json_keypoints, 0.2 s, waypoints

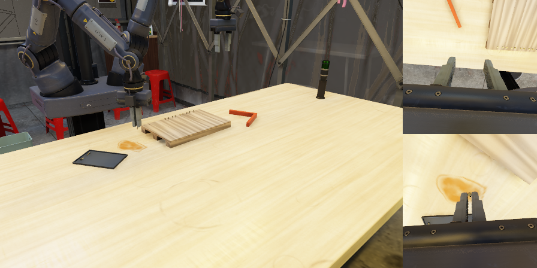R 449 -4 85, 1 -1 -100, 78 62 0, 6. L 399 451 302, 0 0 -100, 1 -100 0, 48. Base. Camera 1380 -455 477, -72 57 -40, 63 78 0
{"right": {"points": [447.9, -3.1, 204.8, 438.7, -12.1, 84.8, 459.1, 4.0, 84.8]}, "left": {"points": [399.3, 451.3, 421.5, 399.5, 417.3, 301.6, 399.0, 485.0, 301.5]}, "base": [0.0, 0.0, 0.000]}

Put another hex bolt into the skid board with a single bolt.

{"right": {"points": [423.9, 50.3, 194.7, 388.0, 84.0, 84.8, 404.3, 95.7, 84.9]}, "left": {"points": [399.0, 450.7, 421.8, 399.3, 416.9, 301.8, 398.8, 484.5, 301.8]}}
